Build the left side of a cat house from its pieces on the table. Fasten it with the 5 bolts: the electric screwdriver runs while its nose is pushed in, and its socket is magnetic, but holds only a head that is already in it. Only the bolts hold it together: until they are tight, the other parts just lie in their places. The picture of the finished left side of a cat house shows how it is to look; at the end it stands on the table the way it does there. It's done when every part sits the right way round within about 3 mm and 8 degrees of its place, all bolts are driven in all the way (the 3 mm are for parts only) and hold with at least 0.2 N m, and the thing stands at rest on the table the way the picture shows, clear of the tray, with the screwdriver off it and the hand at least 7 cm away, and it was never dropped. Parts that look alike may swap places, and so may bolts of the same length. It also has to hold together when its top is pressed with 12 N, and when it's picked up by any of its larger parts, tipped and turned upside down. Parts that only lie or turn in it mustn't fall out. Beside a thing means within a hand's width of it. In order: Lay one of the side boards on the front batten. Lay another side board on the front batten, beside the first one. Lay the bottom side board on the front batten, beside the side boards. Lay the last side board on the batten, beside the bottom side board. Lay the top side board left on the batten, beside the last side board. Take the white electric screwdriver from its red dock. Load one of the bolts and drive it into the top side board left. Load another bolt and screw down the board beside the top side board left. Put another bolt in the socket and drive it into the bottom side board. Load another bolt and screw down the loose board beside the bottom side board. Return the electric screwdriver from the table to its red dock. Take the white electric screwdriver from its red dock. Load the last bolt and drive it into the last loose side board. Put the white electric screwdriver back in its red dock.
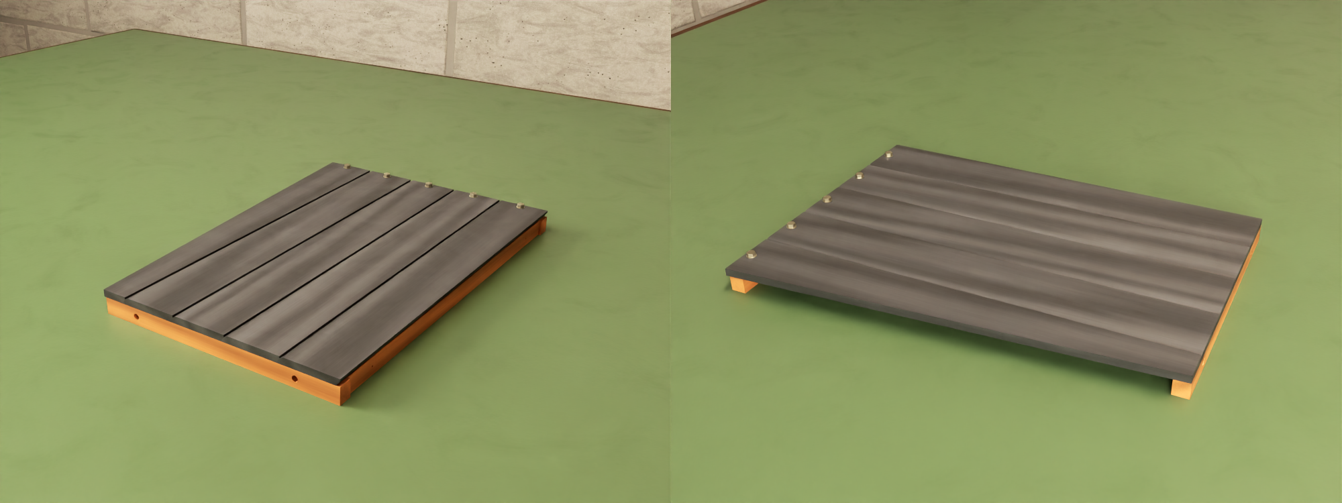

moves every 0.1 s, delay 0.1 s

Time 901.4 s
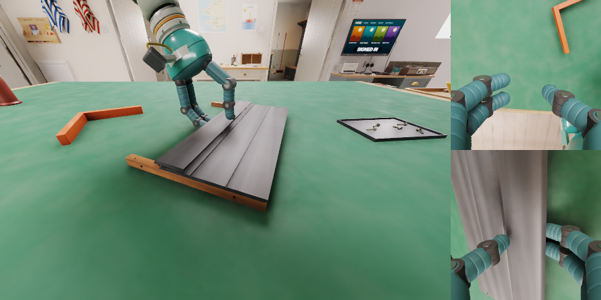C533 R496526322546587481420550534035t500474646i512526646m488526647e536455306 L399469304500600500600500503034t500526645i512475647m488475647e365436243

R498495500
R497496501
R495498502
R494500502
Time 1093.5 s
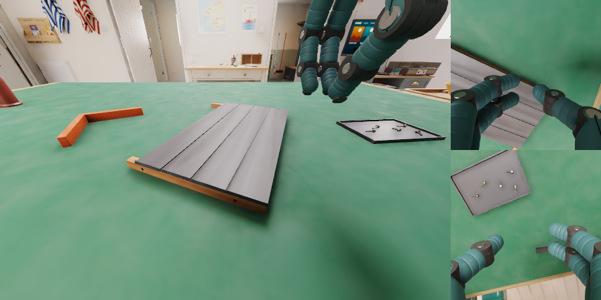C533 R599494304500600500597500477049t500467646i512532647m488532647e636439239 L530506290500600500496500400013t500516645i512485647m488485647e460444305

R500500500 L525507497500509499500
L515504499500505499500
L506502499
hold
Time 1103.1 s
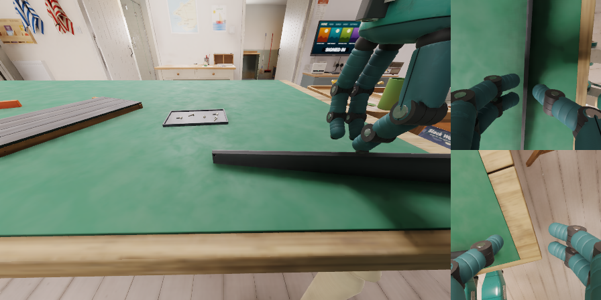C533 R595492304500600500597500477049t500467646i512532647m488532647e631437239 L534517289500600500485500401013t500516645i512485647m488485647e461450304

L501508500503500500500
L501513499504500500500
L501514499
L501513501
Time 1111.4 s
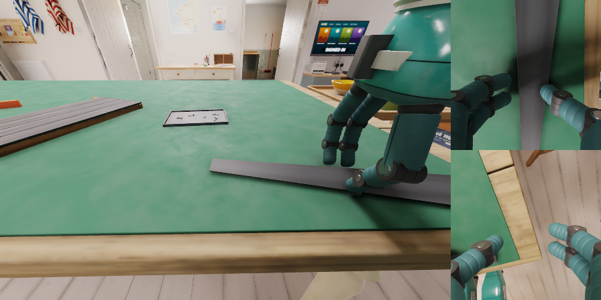C533 R595492304500600500597500477049t500467646i512532647m488532647e631437239 L534528286501600504479504402031t500525646i512476647m488476647e463455304

L499503497499500500500t500501500
L499504497498500500500t500499500i500502500m500502500
L499503498498500500500t500496499i500503499m500503499
L500503498498500501500
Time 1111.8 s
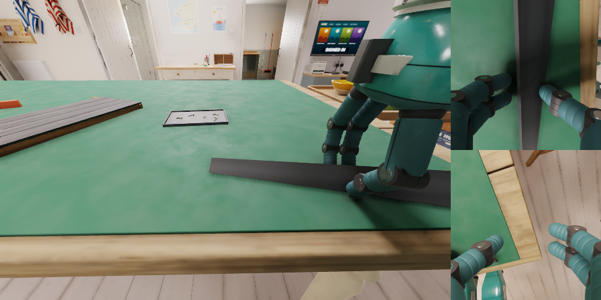C533 R595492304500600500597500477049t500467646i512532647m488532647e631437239 L533529284501600502478502402027t500522645i512478647m488478647e462456304

L500502497t500497499i500503499m500503499
L499501497501500500500t500498500
L499500497502500499500
L499498497503500499500
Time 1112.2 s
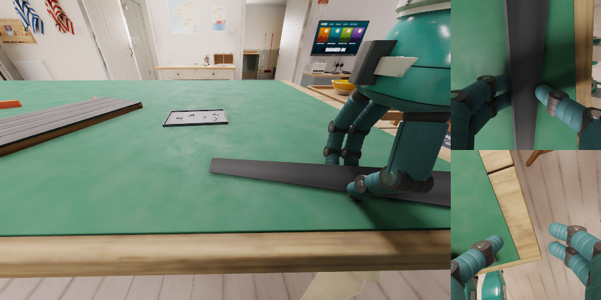C533 R601493305500600500597500478049t500467646i512532647m488532647e638438240 L540530284501600502479502402021t500519644i512480646m488480646e469457305

L499497497i500501500m500501500
L499496497t500499500
L500496498i500501500m500501500
L500501501i500501500m500501500
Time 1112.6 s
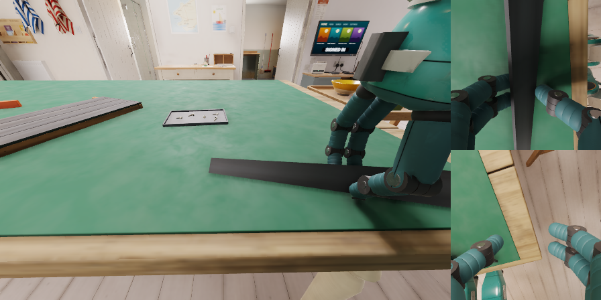C533 R601493305500600500597500478049t500467646i512532647m488532647e638438240 L539528283501600504479504402020t500518645i512481646m488481646e469455305

Li500501500m500501500
Lt500499500i500501500m500501500
Li500501500
Lm500501500
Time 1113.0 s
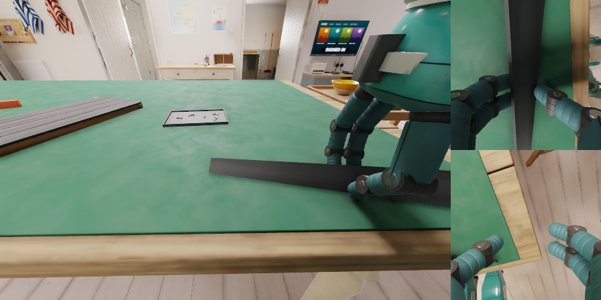C533 R595492304500600500597500477049t500467646i512532647m488532647e631437239 L533528283501600504478504402018t500517644i512482646m488482646e463455304

Li500501500
Lt500499500m500501500
L500499499i500501500
L501497498m500501500
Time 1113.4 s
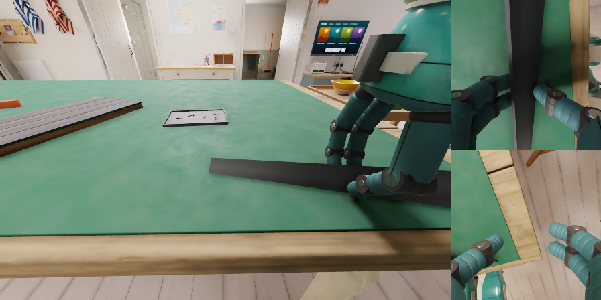C533 R595492304500600500597500477049t500467646i512532647m488532647e631437239 L533528282501600504478504402017t500517644i512482646m488483646e463455304

L501497498i500501500
L500498498m500501500
Lt500499500i500501500
L500499500
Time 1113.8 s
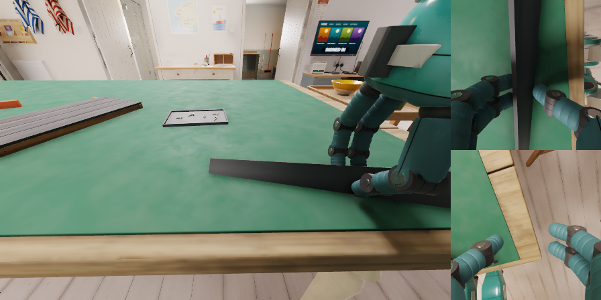C533 R601493305500600500597500478049t500467646i512532647m488532647e638438240 L539528283501600504479504402016t500516644i512483646m488483646e470455304

Lm500501500
Li500501500
hold
Lt500499500m500501500
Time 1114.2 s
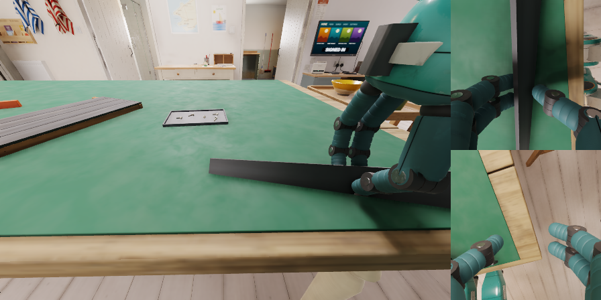C533 R601493305500600500597500478049t500467646i512532647m488532647e638438240 L540528283501600504479504402014t500516644i512484646m488484646e470455304

hold
Lt500497499i500503499m500503499
Lt500492497i500507498m500507498
Lt500487494i500511496m500511496
Lt500489495i500509497m500509497
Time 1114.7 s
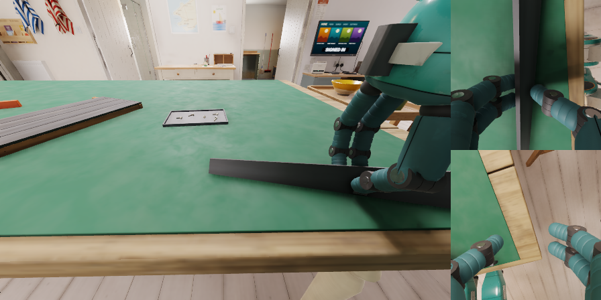C533 R595492304500600500597500477049t500467646i512532647m488532647e631437239 L533527282501600504478504402005t500510643i512488645m488488645e463454304

L499498500t500491497i500507498m500507498
L499493500t500492497i500507498
L499486500m500507498
L500479500t500491496i500508497m500508497
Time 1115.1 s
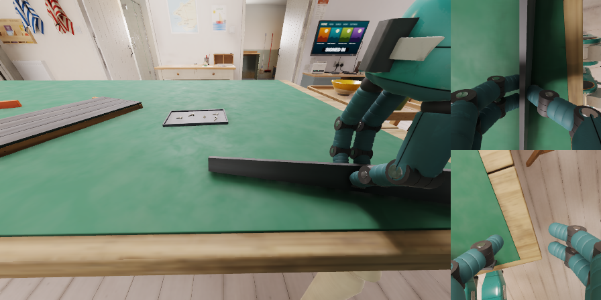C533 R601493305500600500597500478049t500467646i512532647m488532647e638438240 L539526283501600504479504402001t500508643i512490644m488490644e469453305

L500475501
L500475501
L500477500t500490496
L500482500
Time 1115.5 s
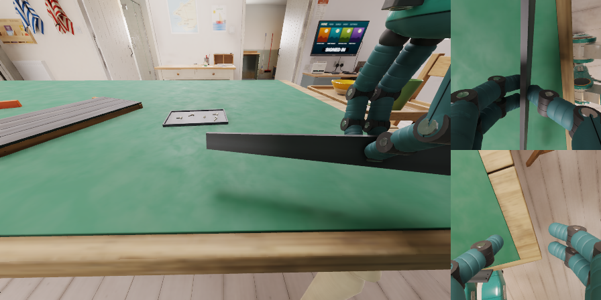C533 R601493305500600500597500478049t500467646i512532647m488532647e638438240 L539515283501600504479504402001t500508643i512490644m488491644e468448304

L501487500
Li500508497m500508497
L500498501t500490495
hold
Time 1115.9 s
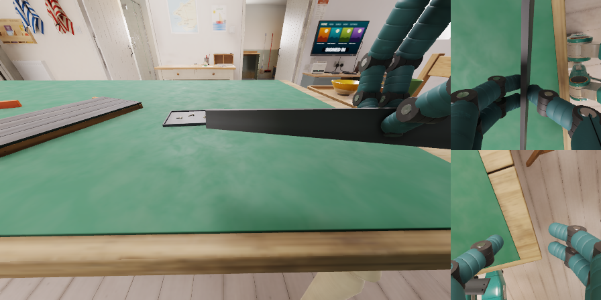C533 R595492304500600500597500477049t500467646i512532647m488532647e631437239 L533510282501600504478504402001t500508643i512490645m488491645e462445303

Li500509497
hold
hold
Lt500489495m500509497
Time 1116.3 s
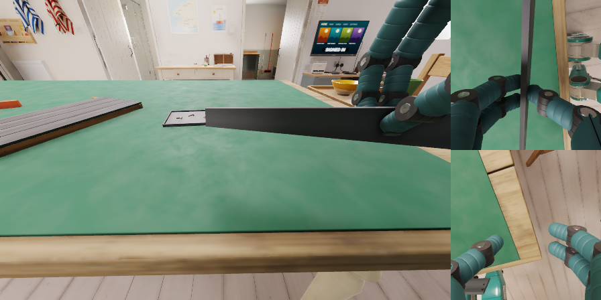C533 R595492304500600500597500477049t500467646i512532647m488532647e631437239 L533510282501600504478504402000t500508643i512491645m488491645e461445303

hold
hold
hold
hold
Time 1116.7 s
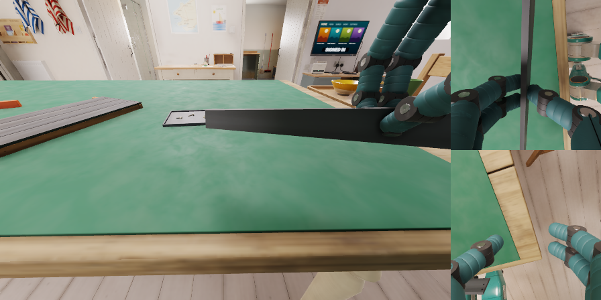C533 R595492304500600500597500477049t500467646i512532647m488532647e631437239 L533510282501600504478504402000t500508643i512491645m488491645e461445303

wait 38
B500502500
B500505500
B500509500
B500513500
B500517501
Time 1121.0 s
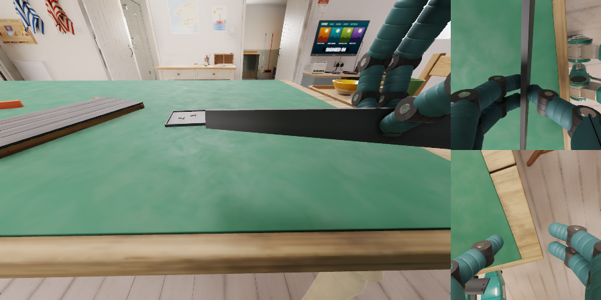C533 R594492304500600500597500477049t500467646i512532647m488532647e629437239 L531510282501600504478504402000t500508643i512491645m488491645e459445303

B500520501
B500522501
B500525500
B500528500
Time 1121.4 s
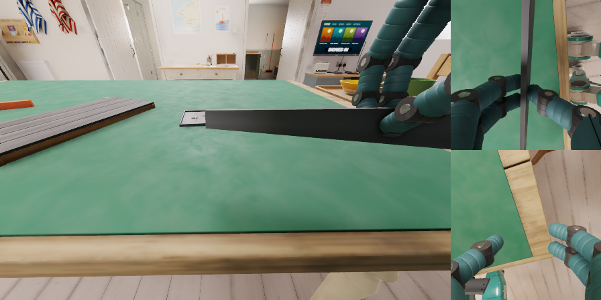C534 R595493306500600500597500476049t500467646i512532647m488532647e629438241 L532511285501600504477504403000t500508643i512491645m488491645e460446307

B499530501
B499532501
B500534501
B500536501
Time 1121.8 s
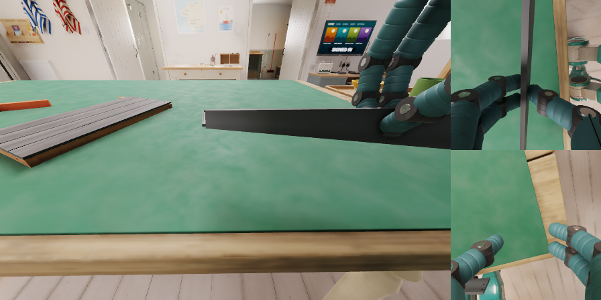C534 R594495305500600500598500478049t500467646i512532647m488532647e629440240 L532513283501600504479504402000t500508643i512491645m488491645e459448303

B500537501
B500538501
B500539501
Lt500488494 B499539501
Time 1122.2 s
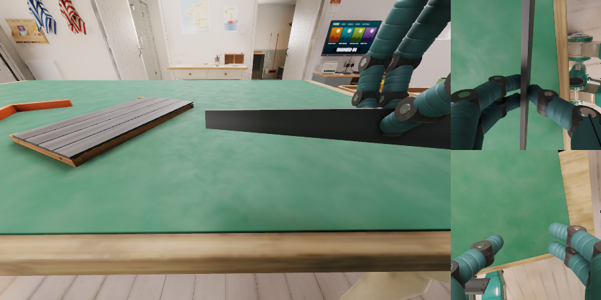C533 R593493306500600500597500477049t500467646i512532647m488532647e627439241 L530511284501600504478504402000t500508643i512491645m488491645e457446306

B499539501
B500538501
B500537501
B500536501
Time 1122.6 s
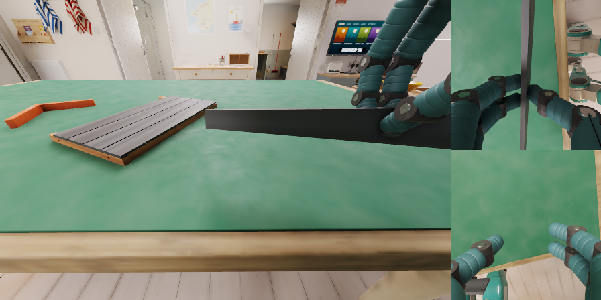C533 R595496307500600500597500477049t500467646i512532647m488532647e629442242 L533514285501600504478504403000t500508643i512491645m488491645e460449307

B500535501
B500534500
B500532500
B500529501
